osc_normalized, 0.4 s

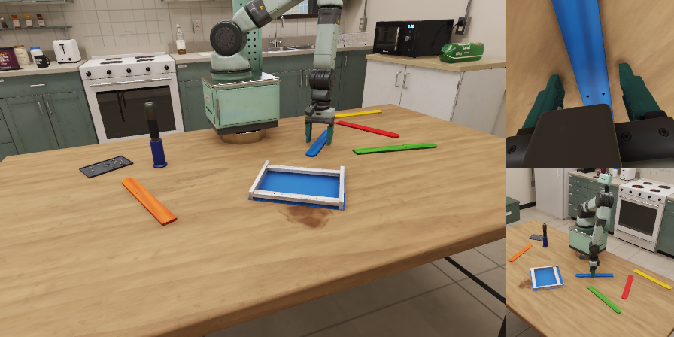R 214 234 19, 0 0 -100, 71 70 0, 68. Camera 1168 -337 431, -86 28 -43, 32 95 -4

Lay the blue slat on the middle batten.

[0.006, 0.003, -0.017, 0.000, 0.000, 0.000, -0.32]
